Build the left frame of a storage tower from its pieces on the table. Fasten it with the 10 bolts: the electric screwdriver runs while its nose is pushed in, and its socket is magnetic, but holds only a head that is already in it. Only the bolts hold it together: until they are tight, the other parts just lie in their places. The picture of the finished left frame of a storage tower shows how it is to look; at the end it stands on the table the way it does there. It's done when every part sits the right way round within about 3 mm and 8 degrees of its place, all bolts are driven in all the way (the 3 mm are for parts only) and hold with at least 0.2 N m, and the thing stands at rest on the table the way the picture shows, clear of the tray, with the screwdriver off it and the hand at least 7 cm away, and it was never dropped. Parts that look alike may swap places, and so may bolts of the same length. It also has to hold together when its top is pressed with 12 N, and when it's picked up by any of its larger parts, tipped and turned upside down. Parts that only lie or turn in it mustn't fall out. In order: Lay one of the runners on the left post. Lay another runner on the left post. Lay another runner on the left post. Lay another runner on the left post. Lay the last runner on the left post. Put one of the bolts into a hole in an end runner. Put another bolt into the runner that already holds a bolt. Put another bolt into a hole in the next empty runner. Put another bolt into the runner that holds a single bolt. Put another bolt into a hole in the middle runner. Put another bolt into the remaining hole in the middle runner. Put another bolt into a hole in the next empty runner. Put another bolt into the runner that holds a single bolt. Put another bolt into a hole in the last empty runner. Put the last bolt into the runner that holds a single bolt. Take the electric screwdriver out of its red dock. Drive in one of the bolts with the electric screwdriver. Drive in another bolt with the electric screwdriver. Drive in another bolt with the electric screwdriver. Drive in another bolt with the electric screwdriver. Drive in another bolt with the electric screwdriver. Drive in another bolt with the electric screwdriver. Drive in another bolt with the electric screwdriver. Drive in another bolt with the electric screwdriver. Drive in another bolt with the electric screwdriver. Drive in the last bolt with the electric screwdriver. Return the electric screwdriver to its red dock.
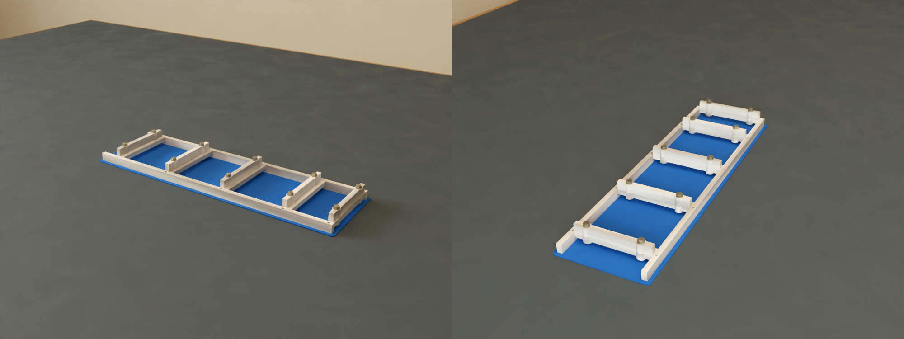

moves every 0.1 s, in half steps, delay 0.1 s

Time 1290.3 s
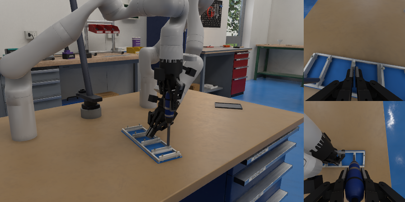C515 R518560454499600500547501412030e461474509 L501591469448575459439500579004e553462536

hold
hold
R499510501
R499512501
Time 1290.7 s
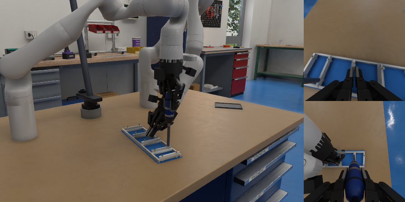C515 R518560454499600500547501412030e461474509 L501591469448575459439500579004e553462536

hold
hold
hold
hold
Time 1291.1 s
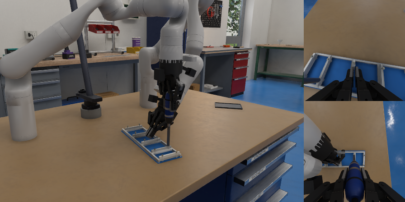C515 R518560454499600500547501412030e461474509 L501591469448575459439500579004e553462536

hold
hold
R499510501
hold
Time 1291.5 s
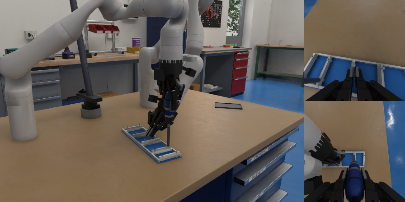C515 R518560454499600500547501412030e461474509 L501591469448575459439500579004e553462536

hold
R501510501
hold
R501510501
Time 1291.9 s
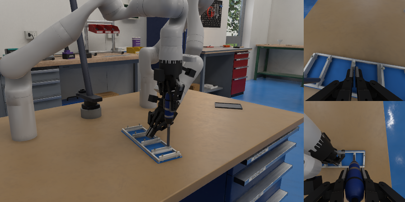C515 R518560454499600500547501412030e461474509 L501591469448575459439500579004e553462536

R499512501
hold
hold
hold
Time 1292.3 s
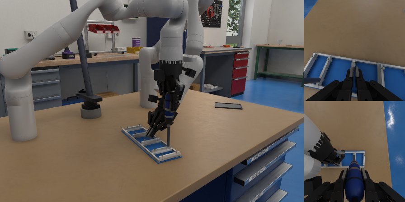C515 R518561454499600500547501412030e461474509 L501591469448575459439500579004e553462536

hold
R500512500
hold
hold
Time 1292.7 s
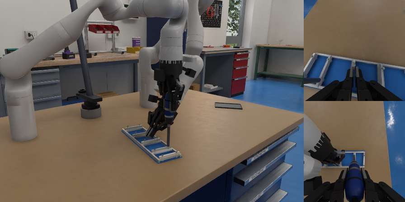C515 R518561454499600500547501412030e461474509 L501591469448575459439500579004e553462536

hold
hold
hold
hold
hold
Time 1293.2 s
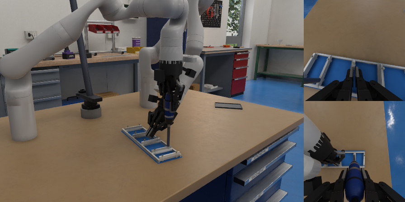C515 R518561454499600500547501412030e461474509 L501591469448575459439500579004e553462536

hold
hold
hold
hold
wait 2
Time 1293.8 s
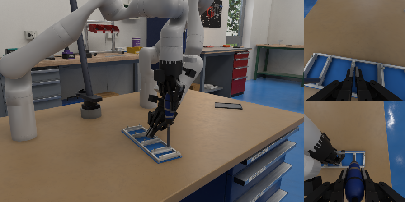C515 R518561454499600500547501412030e461474509 L501591469448575459439500579004e553462536

hold
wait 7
L500504500
L500508500
L500512500
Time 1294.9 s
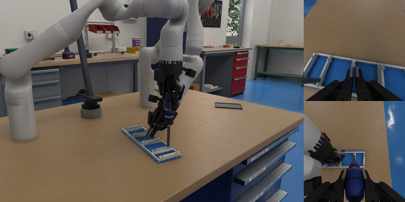C515 R518561454499600500547501412030e461474509 L501592469448575459439500579004e553462536

R499504501 L501510501
R499494501
R497486500e500500503
R493482493
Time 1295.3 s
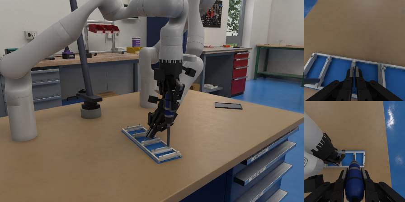C515 R518560454499600500547500412030e461474509 L501592469448575459439501579004e554463536

R481474485 L503504503503500500500
R470480474 L504494504
R461488474 L507482507
R460490479 L514468508500502500500
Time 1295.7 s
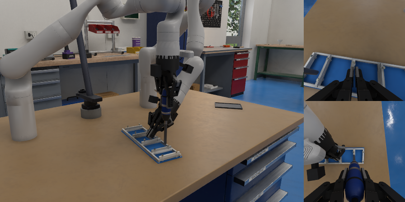C515 R514557452499600500547501412030e460471509 L501592470448575459439500579004e553462536

R460492496 L523468499500506500500
R465494522 L529478481500512500500
R470496541 L527490465501520499500
R473498546e476492546 L527498457501522499500
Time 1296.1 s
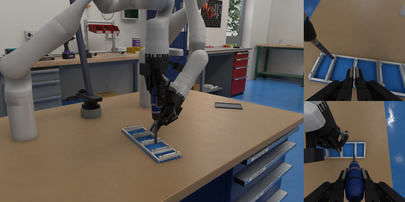C515 R506555451499600501547501412030e455466511 L505586469446575461442500582004e549457538

R475500547 L525500453501524499500
R475498550 L527502451500524500500
R477496547 L525502453501524501500
R486496541 L524506454501522501500
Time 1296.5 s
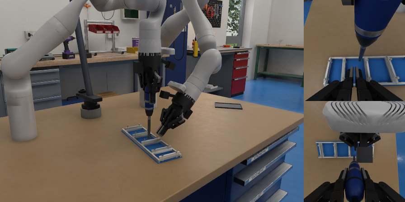C515 R500555461499600500547500412030e449464520 L511585459441575471457501590004e547463529

R500500533 L513510460499518501500
R521502525 L501522473499510501500
R535504519 L488528483499506501500
R540502516 L484524491
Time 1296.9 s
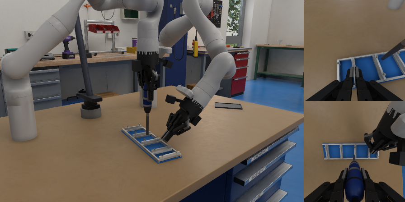C515 R500555468499600500547500412030e446464525 L514588451437575480469500595004e548473521

R537502510 L489514495
R527502509
R519502507
L500500500
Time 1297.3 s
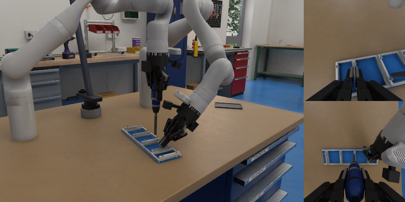C515 R508556471498600500547501412030e450467524 L512591450437575480470500595004e547476519

hold
hold
hold
hold
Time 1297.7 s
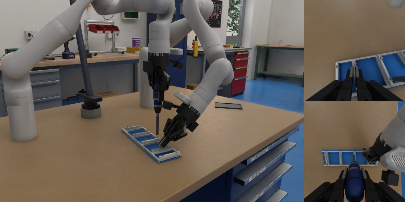C515 R509556471499600500547501412030e450467524 L512591450437575480470500595004e547476519

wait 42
R500500500
R501504501
R500506500
R500508500
R500506500
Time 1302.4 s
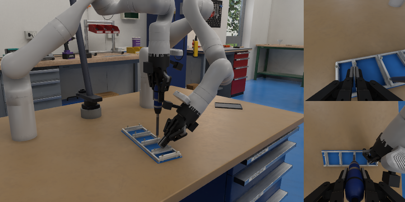C515 R509557471499600500547501412030e451468524 L512591450437575480470500595004e547476519

R501508501
R501506501
R500508500
R500508500e503508506
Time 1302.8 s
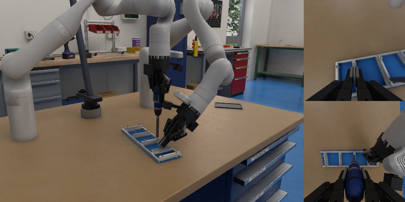C515 R509559471499600500547501412030e451469524 L512591450437575480470500595004e547476519

R500512500
hold
R499508501
hold
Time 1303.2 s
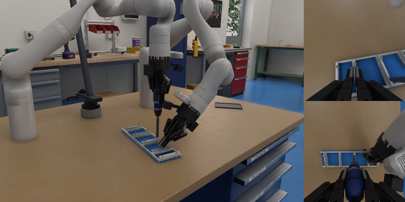C515 R509559471499600500547501412030e452470525 L512591450437575480470500595004e547476519

hold
R500508500
R500510500
hold
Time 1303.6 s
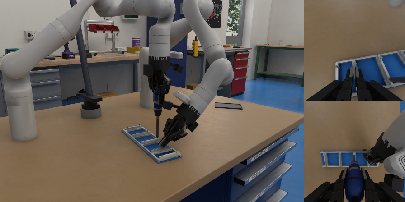C515 R509559471499600500547501412030e452469525 L512591450437575480470500595004e547476519

hold
hold
hold
hold
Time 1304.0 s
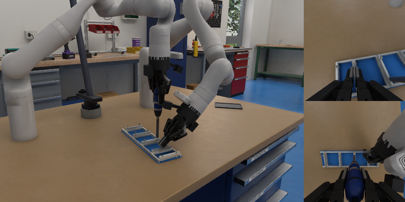C515 R509560471499600500547501412030e452470525 L512591450437575480470500595004e547476519

hold
hold
hold
hold
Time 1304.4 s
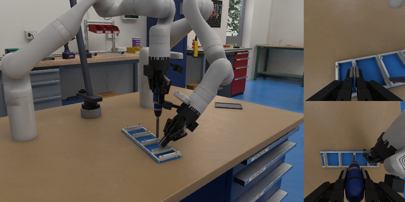C515 R509560471499600500547501412030e452470525 L512591450437575480470500595004e547476519

hold
hold
R499508501
hold
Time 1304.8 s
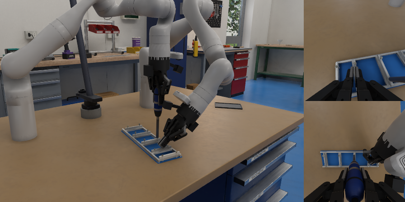C515 R509560471499600500547501412030e452470525 L512591450437575480470500595004e547476519

R500508500
R500508500
hold
hold
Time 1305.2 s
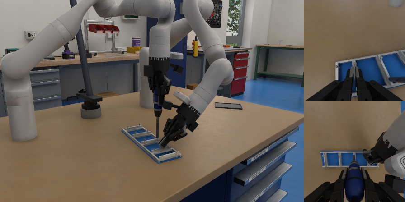C515 R509560471499600500547501412030e452470525 L512591450437575480470500595004e547476519

R500508500
hold
R500510500
hold
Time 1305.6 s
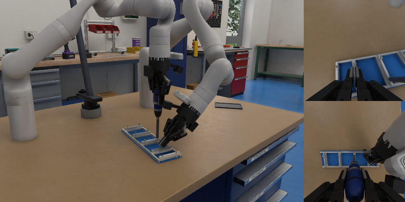C515 R509560471499600500547501412030e452470525 L512591450437575480470500595004e547476519

R499510501
hold
hold
hold
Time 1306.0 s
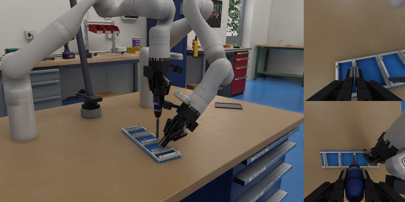C515 R509560471499600500547501412030e452470525 L512591450437575480470500595004e547476519

R500510500
hold
hold
hold
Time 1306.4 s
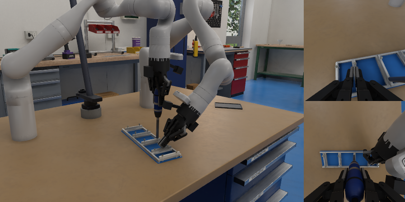C515 R509561471499600500547501412030e452470525 L512591450437575480470500595004e547476519

hold
hold
R499510501
hold
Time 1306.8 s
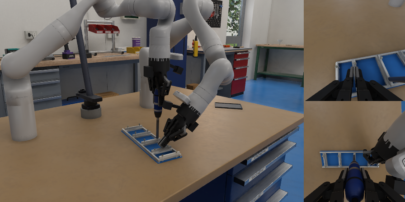C515 R509561471499600500547501412030e452470525 L512591450437575480470500595004e547476519

hold
R500510500
hold
hold
hold
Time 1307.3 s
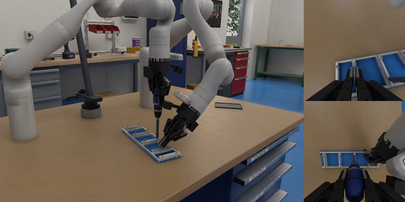C515 R509561471499600500547501412030e452470525 L512591450437575480470500595004e547476519

R499512501
hold
hold
hold
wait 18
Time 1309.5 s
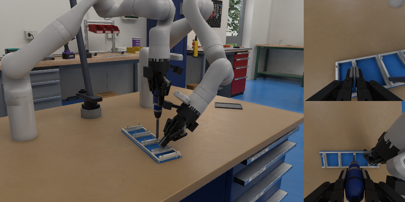C515 R509561471499600500547501412030e452470525 L512591450437575480470500595004e547476519

hold
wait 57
L500502500
L499506501
L499510501
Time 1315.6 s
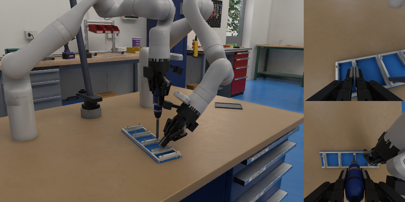C515 R509561471499600500547501412030e452470525 L512591450437575480470500595004e547476519

L499512501
R499504501
R497494500
R497486500
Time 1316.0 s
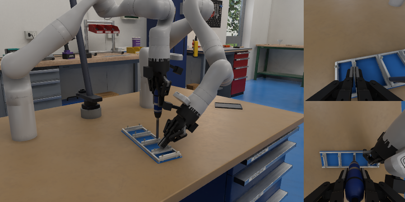C515 R509561471499600500547500412030e452470525 L512592450436575480470500595004e548476519

R497480500
R491470495 L500508500
R483472486 L500504500
R471486481 L500500500
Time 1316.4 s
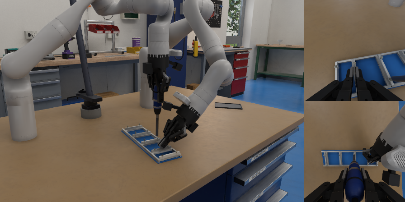C515 R508557471499600500547500412030e450468525 L512592450436574480470500595004e548476519

R462494476 L500496500
R460498476e490488499
R464500480 L499496499
R476502488
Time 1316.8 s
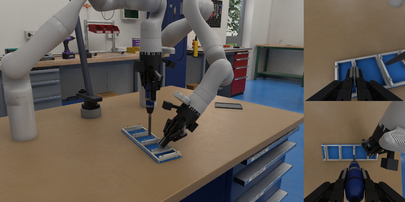C515 R501555466499600500547501412030e447464524 L512592450437575480470500595004e548476519

R487506493
R494504497
hold
hold
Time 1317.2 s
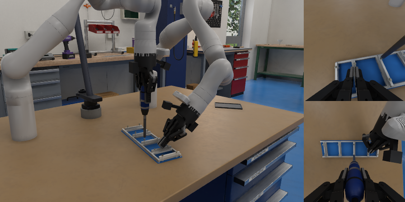C515 R497556465499600500547501412030e446463524 L512591450437575480470500595004e547476519

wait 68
R500500500
R500504500
R501506501
R501506501
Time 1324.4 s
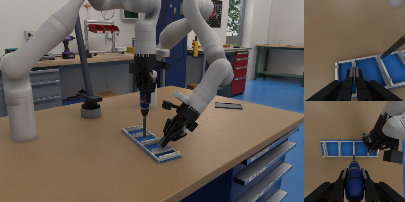C515 R497557465499600500547501412030e447463524 L512591450437575480470500595004e547476519

R500506500
R499506501
R499506501
R499510501
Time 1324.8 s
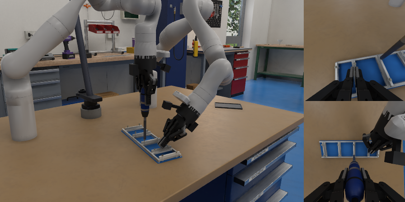C515 R497558465499600500547501412030e447464524 L512591450437575480470500595004e547476519

R500514500
R500514500
hold
hold
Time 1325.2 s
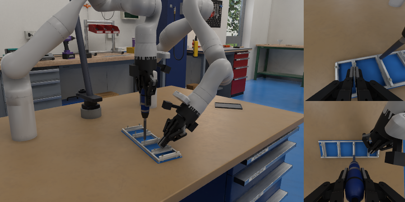C515 R497559464499600500547500412030e447464524 L512591450437575480470500595004e547476519

R500512506
hold
hold
hold
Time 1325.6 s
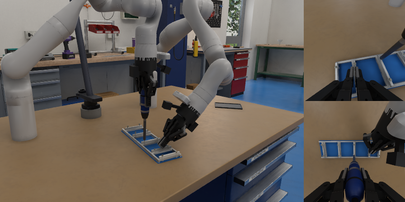C515 R497559465498600501547501412030e448464524 L512591450437575480470500595004e547476519

hold
R500510500
hold
hold
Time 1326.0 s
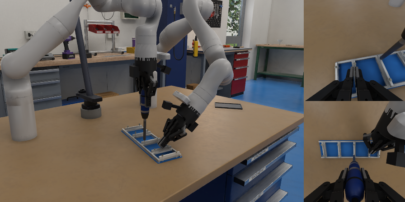C515 R497560465498600501547501412030e448464524 L512591450437575480470500595004e547476519

hold
hold
hold
hold
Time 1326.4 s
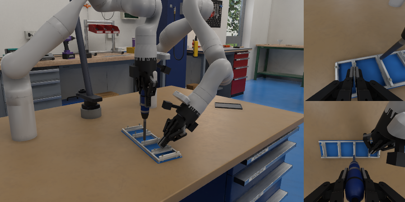C515 R497560465499600501547501412030e448464524 L512591450437575480470500595004e547476519

hold
hold
hold
hold
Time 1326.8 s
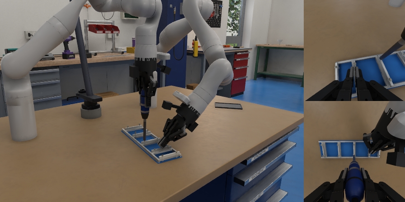C515 R497560465498600501547501412030e448464524 L512591450437575480470500595004e547476519

R499508501
R499510501
hold
hold
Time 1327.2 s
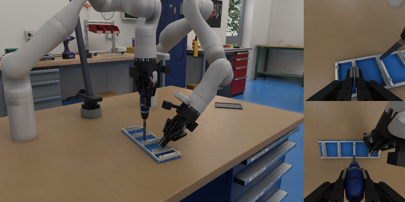C515 R497560465499600500547501412030e448464524 L512591450437575480470500595004e547476519

hold
R500510500
hold
hold
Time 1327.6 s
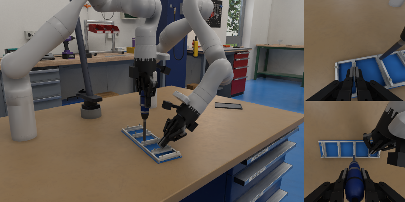C515 R497560465499600500547501412030e448464524 L512591450437575480470500595004e547476519

hold
R499510501
hold
hold
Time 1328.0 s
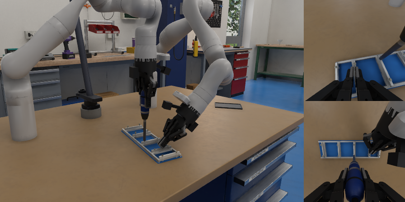C515 R497560465499600500547501412030e448465524 L512591450437575480470500595004e547476519

hold
hold
R501510499
hold
